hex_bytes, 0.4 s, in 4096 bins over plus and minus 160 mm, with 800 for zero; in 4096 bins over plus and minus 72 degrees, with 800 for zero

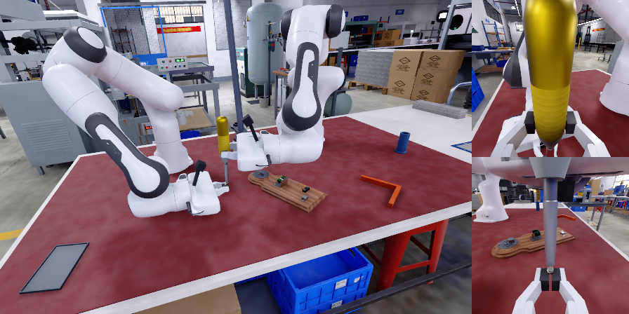R -62 425 647, 96 0 27, 27 0 -96, 3. L -47 297 651, -100 -3 -2, -2 0 100, 33. Camera 519, -2 44 90, 100 6 0

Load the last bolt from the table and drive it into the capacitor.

800800801800800800ED67B67FA7F7800800800FFF
